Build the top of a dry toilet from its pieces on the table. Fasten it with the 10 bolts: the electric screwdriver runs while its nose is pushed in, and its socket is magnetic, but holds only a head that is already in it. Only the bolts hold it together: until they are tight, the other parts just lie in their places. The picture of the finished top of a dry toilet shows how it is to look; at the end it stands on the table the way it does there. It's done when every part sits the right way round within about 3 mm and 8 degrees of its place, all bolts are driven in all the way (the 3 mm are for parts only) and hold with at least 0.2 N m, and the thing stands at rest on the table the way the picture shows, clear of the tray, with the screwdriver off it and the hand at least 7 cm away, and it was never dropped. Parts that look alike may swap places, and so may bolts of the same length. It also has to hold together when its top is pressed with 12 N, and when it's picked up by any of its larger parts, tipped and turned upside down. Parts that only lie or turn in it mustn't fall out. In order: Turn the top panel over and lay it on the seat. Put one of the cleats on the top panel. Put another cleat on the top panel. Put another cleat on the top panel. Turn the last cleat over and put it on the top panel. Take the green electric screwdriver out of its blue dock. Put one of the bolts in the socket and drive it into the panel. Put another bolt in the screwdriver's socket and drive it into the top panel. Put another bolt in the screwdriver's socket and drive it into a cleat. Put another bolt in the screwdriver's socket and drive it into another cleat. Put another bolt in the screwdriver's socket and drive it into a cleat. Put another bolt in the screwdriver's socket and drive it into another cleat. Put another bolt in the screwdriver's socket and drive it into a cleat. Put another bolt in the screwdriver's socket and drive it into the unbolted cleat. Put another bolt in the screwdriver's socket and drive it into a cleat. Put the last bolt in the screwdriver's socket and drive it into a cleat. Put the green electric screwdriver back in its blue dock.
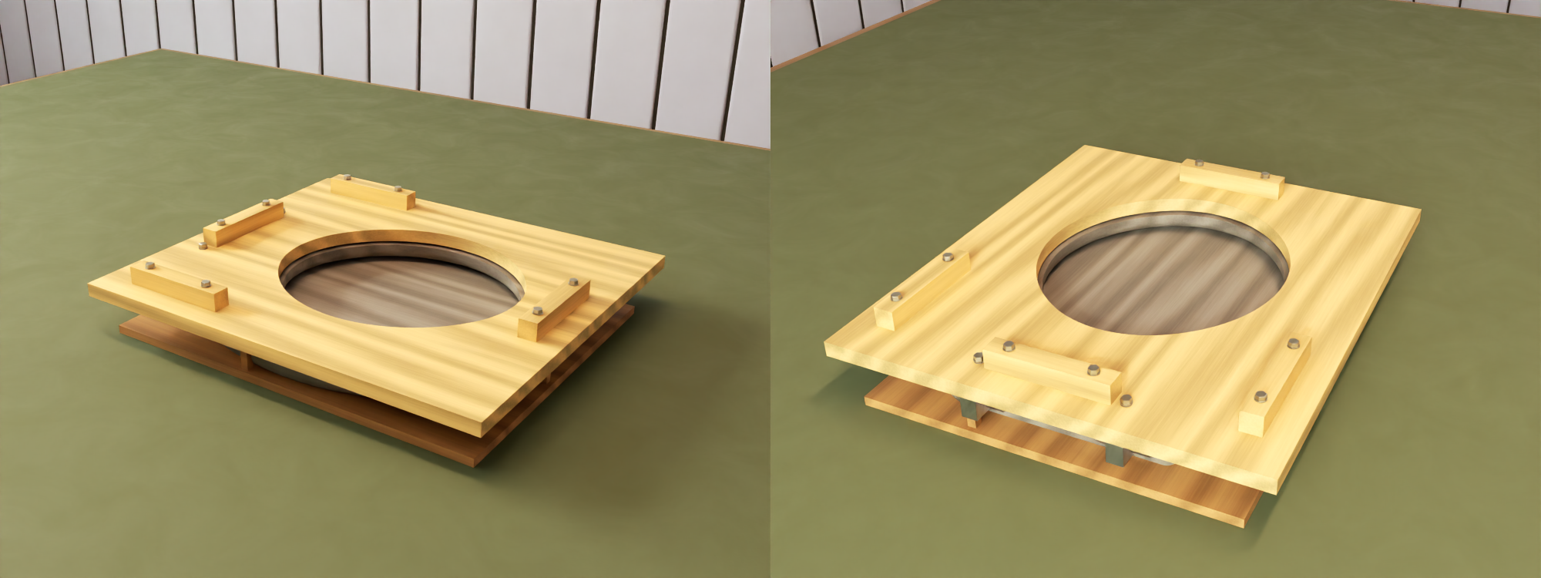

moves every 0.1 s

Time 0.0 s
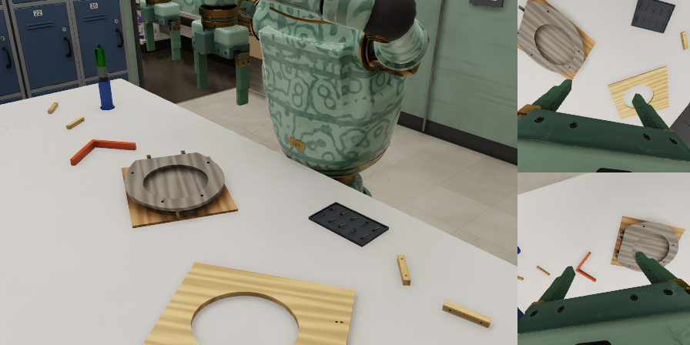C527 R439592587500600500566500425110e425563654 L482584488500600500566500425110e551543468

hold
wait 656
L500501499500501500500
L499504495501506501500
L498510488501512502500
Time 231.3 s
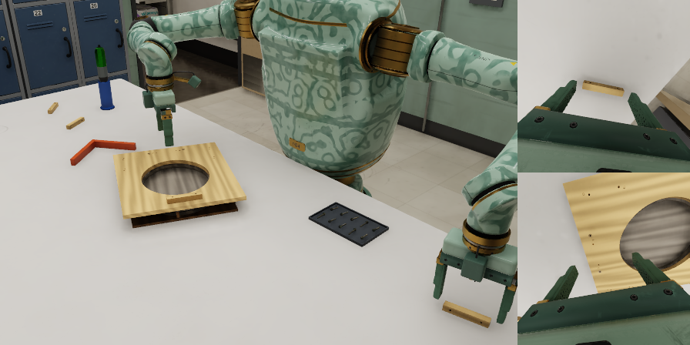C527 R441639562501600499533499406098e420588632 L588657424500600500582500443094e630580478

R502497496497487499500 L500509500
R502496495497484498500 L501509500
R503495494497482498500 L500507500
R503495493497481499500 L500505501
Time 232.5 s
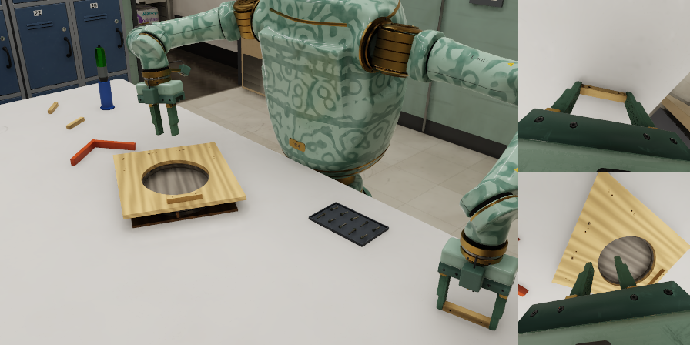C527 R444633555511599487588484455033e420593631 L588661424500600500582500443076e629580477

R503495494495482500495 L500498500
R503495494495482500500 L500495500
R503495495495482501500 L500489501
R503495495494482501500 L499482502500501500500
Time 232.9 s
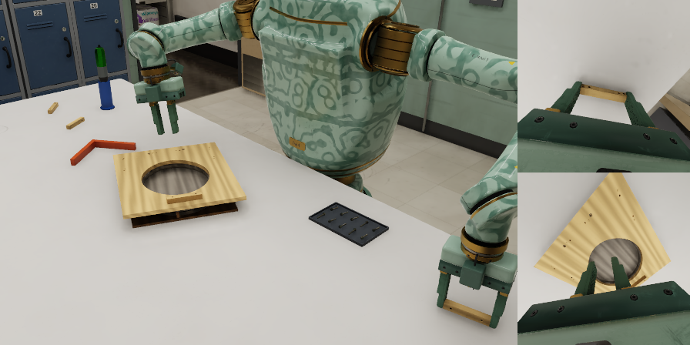C527 R445631552515598484597482481028e421595630 L588659424500600500582500443076e629579477

R503494495494482501500 L496478504501502500500
R502494494494482501500 L490478509502505501500
R502495494494483501500 L482481515504508501500
R503495494494483501500 L474487521506512501500
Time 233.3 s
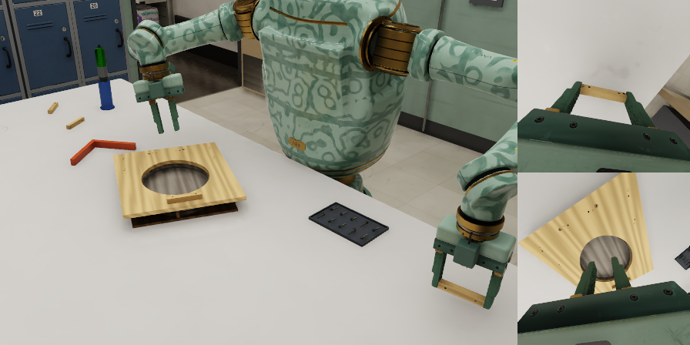C527 R446629550518596480598483505028e422597629 L585652426499600502579502439076e631579479

R503495494494483501500 L468492526508514502500
R502495494494482502500e503509495 L464495529508516503500
R503495495494482502500 L463496531508516503500
R503495495493483502500 L464496531509516503500
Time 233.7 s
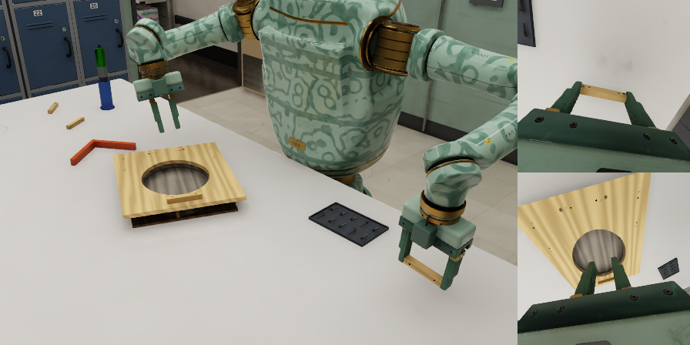C527 R447627548522595476593487534028e423600627 L570648439498599513563511423076e626578475

R503494494493483502500 L463495530509516504500
R503495494493483502500 L463495529508516505500
R502494494493483503500 L463495529508516505500
R502494494492483503500 L464495530508516506500
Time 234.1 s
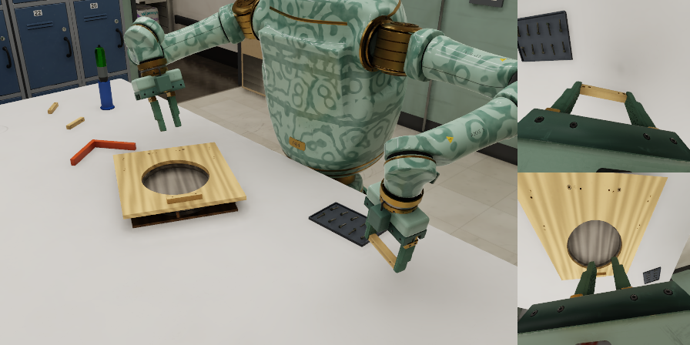C527 R448625545525593473582495557028e424603626 L555646451497597525543524413076e619576469

R503494494492483503500 L463495530508516506500e477493486
R503495495493484503500e504509495 L463494530508516507500
R503494495492484503500 L463493529508515507500e473493486
R502495494492483503500 L464495529508515507500
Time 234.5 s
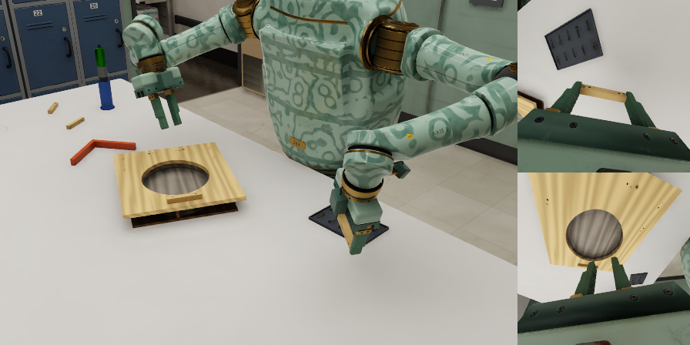C527 R449623543528591469566505575028e425606624 L540644464496593537519537409076e609574464

R502493494492483504500 L463493529508515508500
R503495495492484504500 L464494530508515509500
R503494495492484504500 L464493529507514509500
R502494494492484504500 L464493529507514510500e470498492
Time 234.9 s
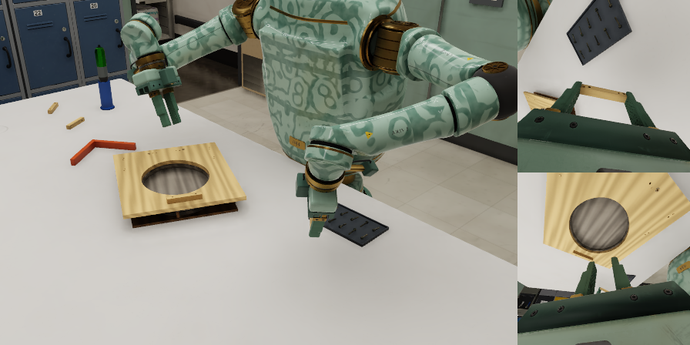C527 R449621541531589466548517586028e426608621 L527642474495588547498547412076e596573459

R502494494491484504500 L464493528507514510500
R503494494491484504500 L464493528508513510500
R503494495491484504500 L463493529508513511500
R503494495491485505500e504510492 L463492528507513512500
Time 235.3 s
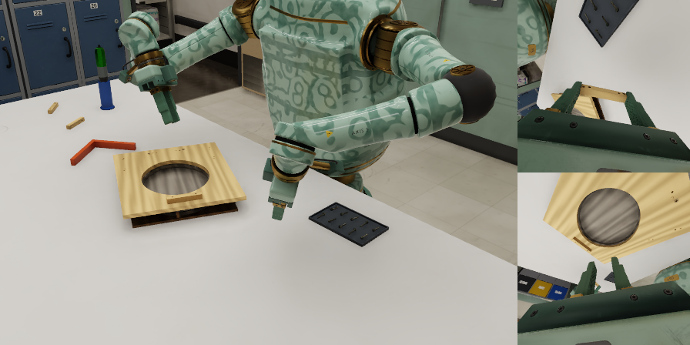C527 R450618538534586462523531592028e428610619 L510639488494581558471554421076e583574457

R502494495491485505500 L464492528507513512500e467506498
R503495494491485505500 L464492529507512512500
R504496493491486504500 L463492529507511512500
R505500493492488504500 L464492528507511512500
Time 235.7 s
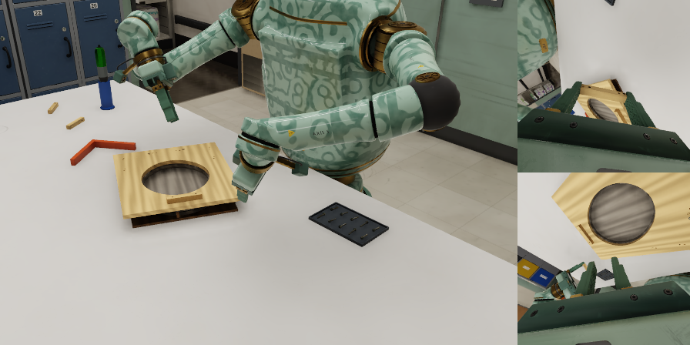C527 R451617535537584459503543590028e430614615 L497636498493575566451555433076e569577457

R506505492494491503500 L464492528507511513500
R507511492497495502500 L464492528507511513500
R507512493499498501500 L464492528507511514500e469528510
R506510495 L463491527507510514500e470533513
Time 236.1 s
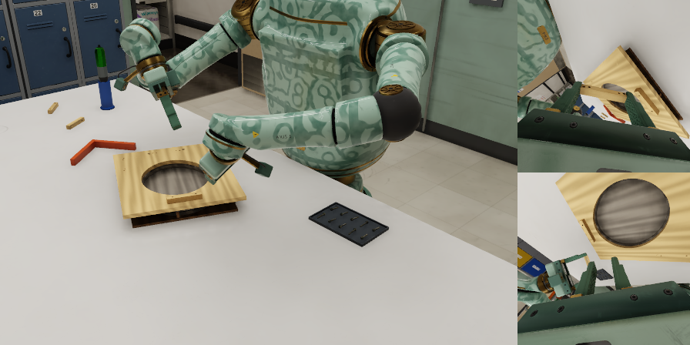C527 R454620532538582458491549587028e433618612 L480633511492565576429550450076e555585460

R504506496 L464491527507509514500e470532516
L463491527506509515500e468528519
L464492526506508515500
L468493523506507513500e471523523
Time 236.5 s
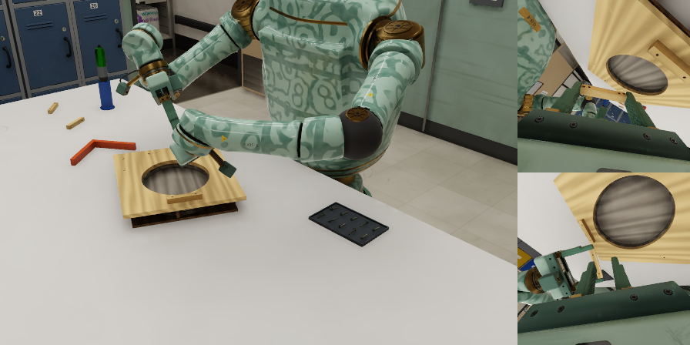C527 R454622531538582458491549587028e434620611 L465629523492555583414538466076e541596468

L474494519505506511500e476521522
L482496513503504508500
L489498508502502504500
L495499503501500502500
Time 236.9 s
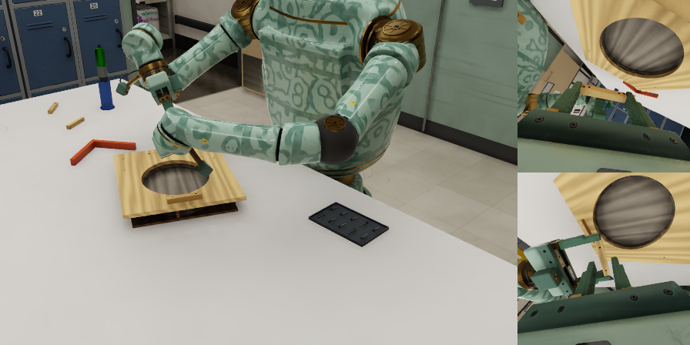C527 R454622531538582458491549587028e435620611 L457627529491549587408530474076e533602475

hold
hold
hold
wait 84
R501500500
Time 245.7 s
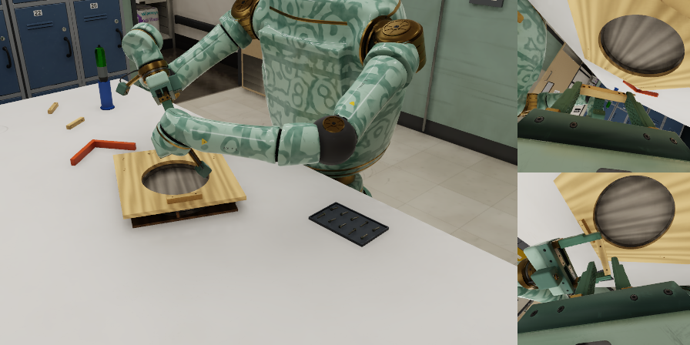C527 R454622531538582458491549587028e435620611 L457628529491549587408529474076e533602475

R502502499
R503505498
R504508496
R504509496
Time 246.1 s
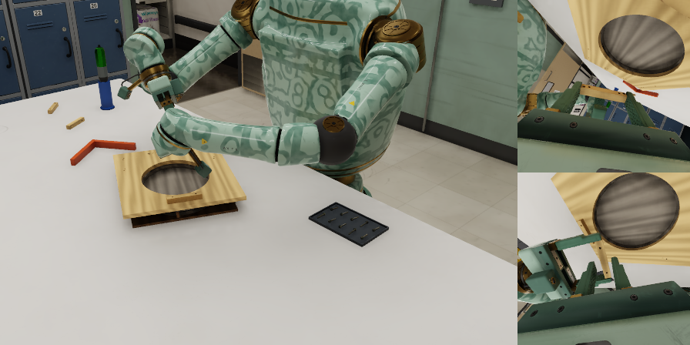C527 R456624529538582458491549587028e436621611 L457628529491549587408529474076e533602475

R504509496
R504507496
R503505497
hold
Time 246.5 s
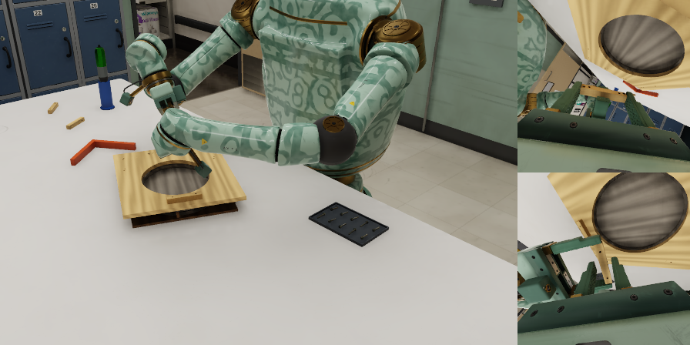C527 R457627528538582458491549587028e438623610 L457628529491549587408529474076e533602475

hold
R500499500499499500472
hold
R501500500500500500500
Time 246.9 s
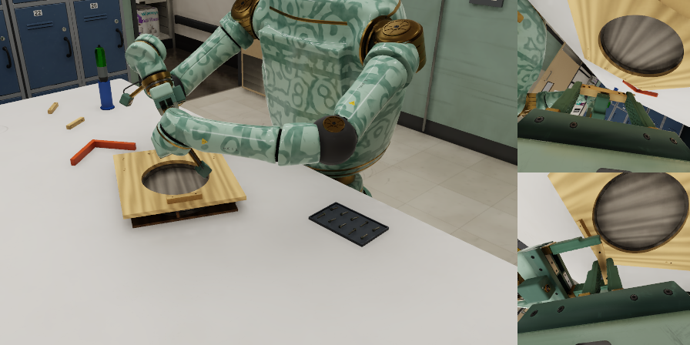C527 R457627528538582457490549586012e438624610 L457627529491549587408529473076e533602475

hold
hold
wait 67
L501499501500500500519
hold
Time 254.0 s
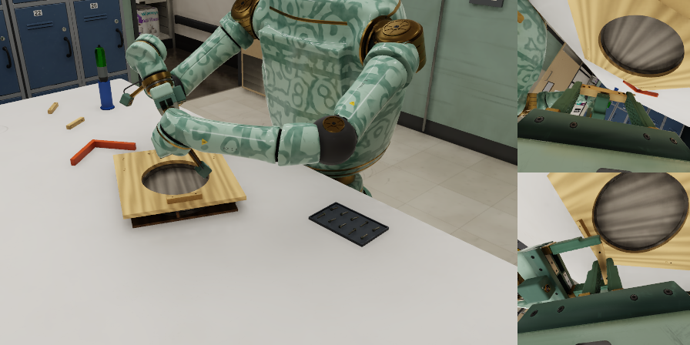C527 R457627528538582458491549587012e438624610 L457628529491549587408529474076e533602475

hold
L500500500
hold
R499497501 L501498498
R498494503e498498500 L501496494
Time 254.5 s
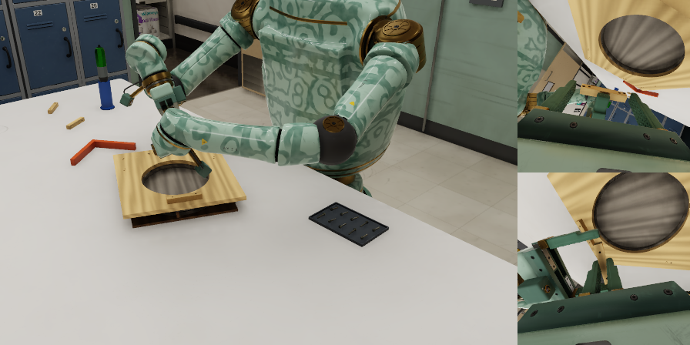C527 R457627528538582458491549587012e438624610 L457627529491549587408529474095e533602475

R495491506501502500500 L502492487
R491490508503504500500 L503488481499500500500e503498497
R488493509505506499500 L507486475497500501500
R486499509508509498500 L513488472495499502500
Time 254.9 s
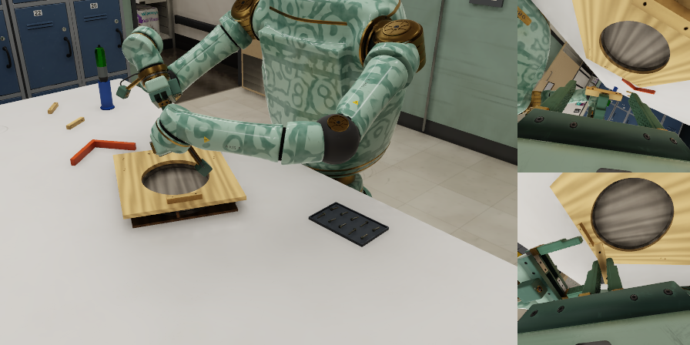C527 R454624530537583458494547588012e435620612 L457624523491550586408529473095e535600473

R486503508510512498500 L520489472491498503500
R485506507511514499500 L526492474488497504500
R485507507510515499500 L530494476485497505500
R485507508510515499500 L532496476483497506500
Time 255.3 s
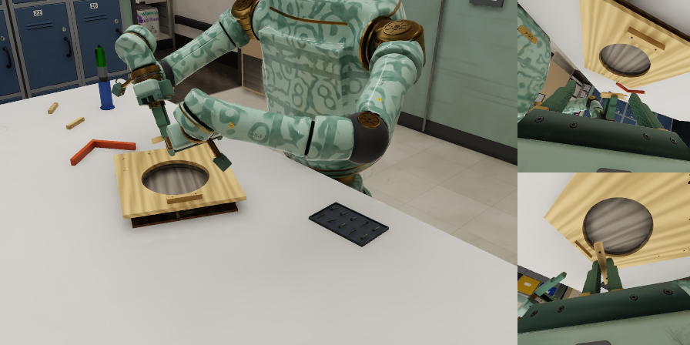C527 R448626533532588464511534593012e431615615 L466620511485560578408520467095e548596465

R485507508510515500500e494492504 L534496475483497505500
R485507507510515500500 L535495474483497505500
R485508507510516500500 L535495474482498505500
R485507508510516500500 L535494474482498504500
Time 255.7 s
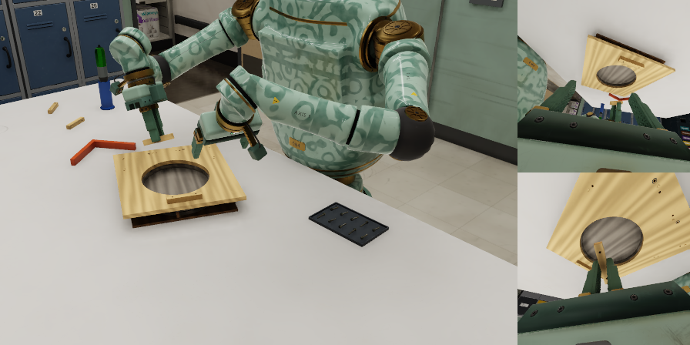C527 R441630537525593472535519592012e428611616 L482618499475578557409500459095e565591459

R485506508509516501500 L535493474482498504500
R484506507508516501500 L535493473482498504500
R485507507508516501500 L536492472482498503500
R484507508508516501500 L536491472482498503500
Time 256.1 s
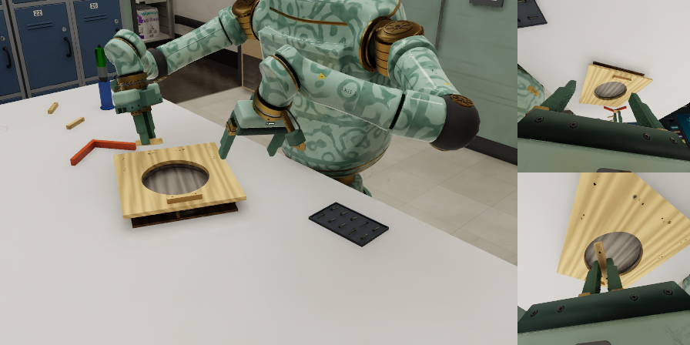C527 R434633540519596478556508583012e426607618 L496615487468588535411484458095e582585457

R484506508508516502500 L536490472482498503500
R484506508508516502500 L536490471482498503500
R485506507508516503500 L537489470482498502500
R485506508507517503500e499495500 L537488471482498502500
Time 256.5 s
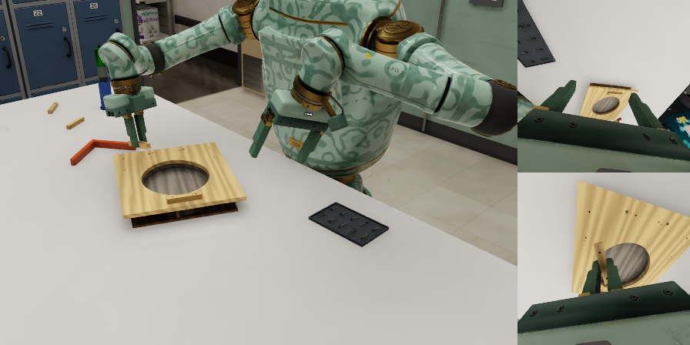C527 R428635543513598485571501570012e424603619 L509612477463592513413470460095e600580460

R484505508507517503500 L535488473483498501500
R485506508506517503500 L531489476485498501500
R484506507506517504500 L524492481488498501500
R485506507506516504500 L516494488492499500500
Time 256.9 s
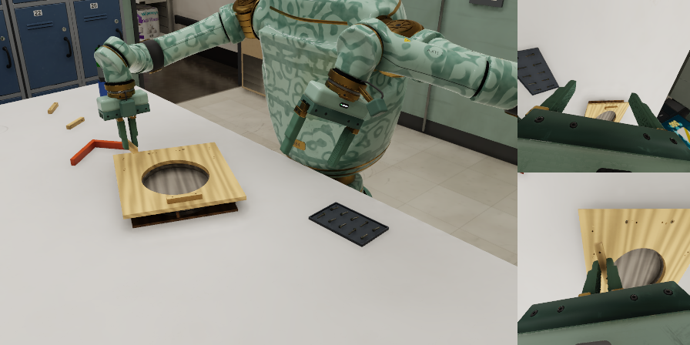C527 R422638546506600492586498551012e424601619 L522607466460591491415459466095e615575467

R486508507505514503500 L509496494496500500500
R489511506504512503500 L504498498498500500500
R493515504503508502500
R497517502502505502500 L500500500
